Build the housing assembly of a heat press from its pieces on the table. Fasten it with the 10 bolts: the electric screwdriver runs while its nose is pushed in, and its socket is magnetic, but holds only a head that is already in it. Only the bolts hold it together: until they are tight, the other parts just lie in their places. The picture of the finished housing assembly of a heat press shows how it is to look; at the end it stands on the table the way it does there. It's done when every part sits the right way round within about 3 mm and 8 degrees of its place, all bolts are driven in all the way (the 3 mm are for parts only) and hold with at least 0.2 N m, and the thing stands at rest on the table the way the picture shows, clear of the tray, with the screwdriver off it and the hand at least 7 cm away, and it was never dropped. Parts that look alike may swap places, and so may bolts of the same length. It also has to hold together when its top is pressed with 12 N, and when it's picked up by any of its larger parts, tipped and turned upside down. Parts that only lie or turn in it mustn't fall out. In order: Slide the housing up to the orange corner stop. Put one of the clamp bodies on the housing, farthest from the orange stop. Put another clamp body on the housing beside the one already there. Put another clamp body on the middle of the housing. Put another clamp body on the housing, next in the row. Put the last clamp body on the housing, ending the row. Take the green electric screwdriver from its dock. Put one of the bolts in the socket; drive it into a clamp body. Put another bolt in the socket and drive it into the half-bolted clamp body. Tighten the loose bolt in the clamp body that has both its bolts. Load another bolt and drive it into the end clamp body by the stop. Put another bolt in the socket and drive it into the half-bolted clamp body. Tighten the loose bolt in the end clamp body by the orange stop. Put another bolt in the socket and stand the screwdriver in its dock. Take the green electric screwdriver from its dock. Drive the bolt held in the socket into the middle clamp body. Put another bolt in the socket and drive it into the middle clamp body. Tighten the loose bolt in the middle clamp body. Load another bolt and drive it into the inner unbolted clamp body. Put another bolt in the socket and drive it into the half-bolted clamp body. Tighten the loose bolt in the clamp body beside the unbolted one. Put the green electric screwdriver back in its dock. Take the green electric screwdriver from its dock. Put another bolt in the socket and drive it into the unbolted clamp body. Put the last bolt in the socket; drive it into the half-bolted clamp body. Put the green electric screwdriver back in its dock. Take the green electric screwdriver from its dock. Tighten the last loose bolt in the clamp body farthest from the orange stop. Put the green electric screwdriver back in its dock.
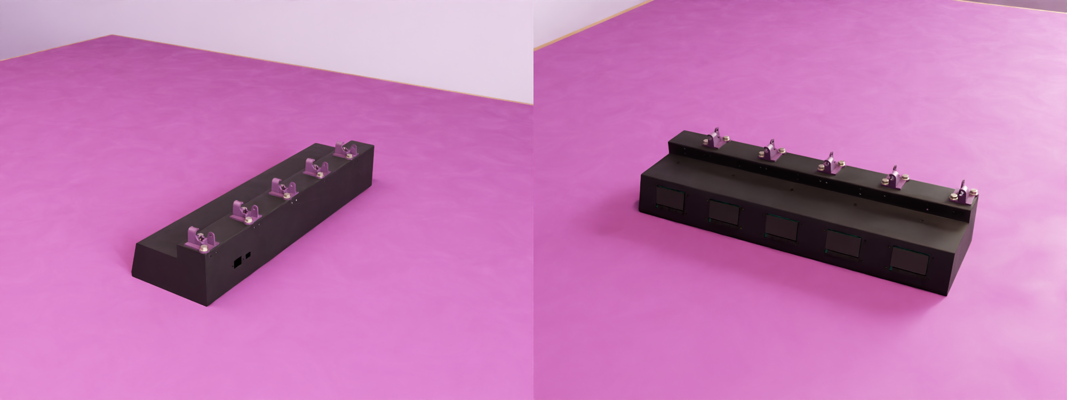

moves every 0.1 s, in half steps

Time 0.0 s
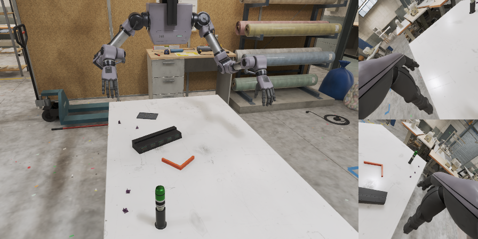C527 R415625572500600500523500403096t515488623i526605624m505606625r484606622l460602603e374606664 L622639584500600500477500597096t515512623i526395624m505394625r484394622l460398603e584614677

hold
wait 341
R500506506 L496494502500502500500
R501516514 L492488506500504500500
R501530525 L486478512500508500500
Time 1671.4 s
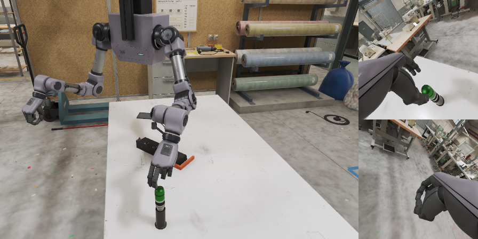C527 R318659537500600500456500410000t516541608i521550609m505544570r489540562l473538556e369638624 L485650424490599502530501595062t515492624i524415625m505415625r489460566l473463560e511619524

hold
hold
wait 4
L504500501
L513498504501500496500
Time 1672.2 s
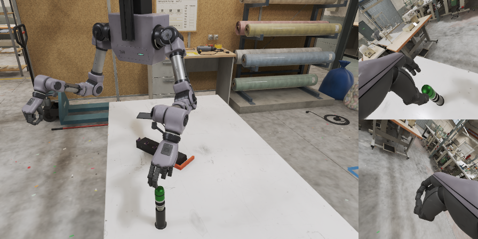C527 R318659537500600500456500410000t516541608i521550609m505544570r489540562l473538556e369638624 L485650424489599502530501595062t515492624i524415625m505415625r489460566l473463560e512619524

L523498507502498491500
L532498513504498487500
L532500515502500486500
L526500513502500489500
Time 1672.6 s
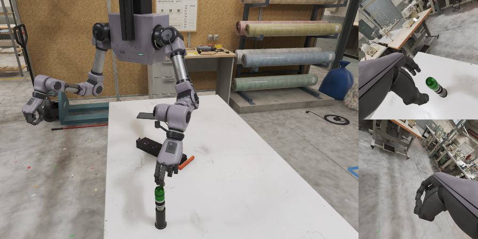C527 R319659537500600500456500410000t516541608i521550609m505544570r489540562l473538556e369638624 L492650427498600503529497596062t515492624i524415625m505415625r489460566l473463560e514619526

L517500508501500493500
hold
hold
hold
hold
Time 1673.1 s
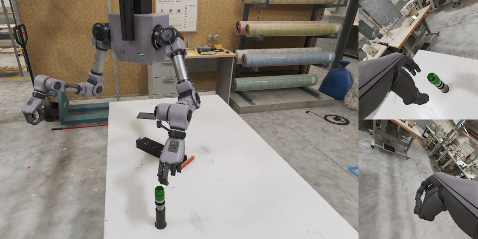C527 R319659537500600500456500410000t516541608i521550609m505544570r489540562l473538556e369638624 L494650428501600504529496595062t515492624i524415625m505415625r489460566l473463560e516619526

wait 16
L499502499
L493512496501500499500
L481524491504498498500
L470540486504498498500
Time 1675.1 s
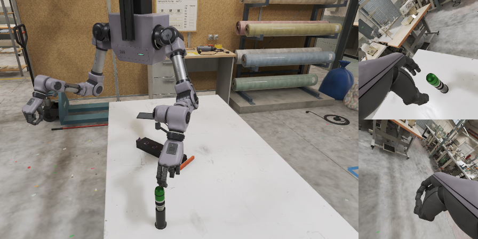C527 R319659537500600500456500410000t516541608i521550609m505544570r489540562l473538556e369638624 L492652427501600505529494596062t515492624i524415625m505415625r489460566l473463560e512620525

L465552485503500497500
L473560492503500497500
L481564497
L493562499
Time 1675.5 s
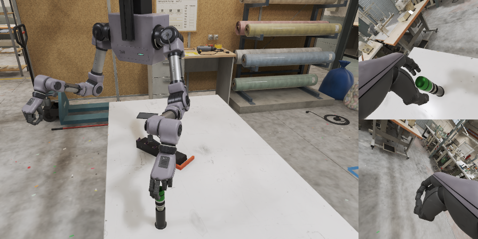C527 R318659537500600500456500410000t516541608i521550609m505544570r489540562l473538556e369638624 L486665425503600508529492595062t515492624i524415625m505415625r489460566l473463560e503620524

L503558500
L506556500
L503548500
L500536500
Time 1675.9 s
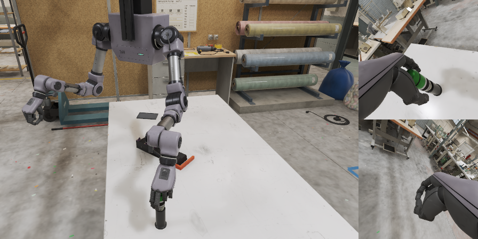C527 R319659537500600500456500410000t516541608i521550609m505544570r489540562l473538556e369638624 L487677425503600508529492595062t515492624i524415625m505415625r489460566l473463560e500621524

L500522500
hold
hold
hold
hold
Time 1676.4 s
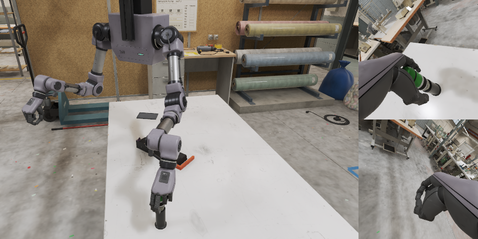C527 R319659537500600500456500410000t516541608i521550609m505544570r489540562l473538556e369638624 L487679425503600507528492596062t515492624i524415625m505415625r489460566l473463560e500621524

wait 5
L500502500
L500504500
L500504500
L500504500
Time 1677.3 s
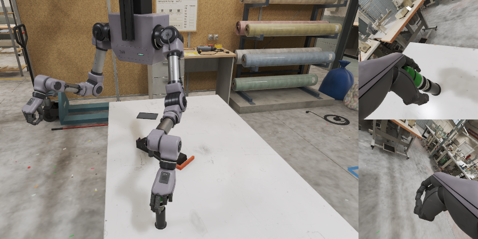C527 R319659537500600500456500410000t516541608i521550609m505544570r489540562l473538556e369638624 L487680425503600507528492596062t515492624i524415625m505415625r489460566l473463560e499621524

L500504500
L499506501
hold
L500504503
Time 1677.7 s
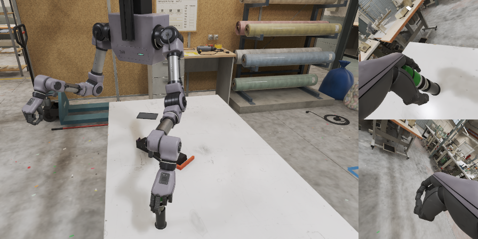C527 R318659537500600500456500410000t516541608i521550609m505544570r489540562l473538556e369638624 L487681425503600507528492596062t515492624i524415625m505415625r489460566l473463560e499621524

L500504500
L501506499
L500506500
L500506503
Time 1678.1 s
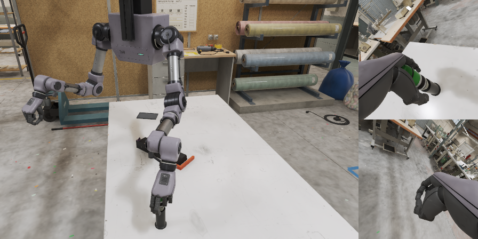C527 R319659537500600500456500410000t516541608i521550609m505544570r489540562l473538556e369638624 L487682425503600507529492596062t515492624i524415625m505415625r489460566l473463560e499621524

L500508503
L500500500
L500500503
hold
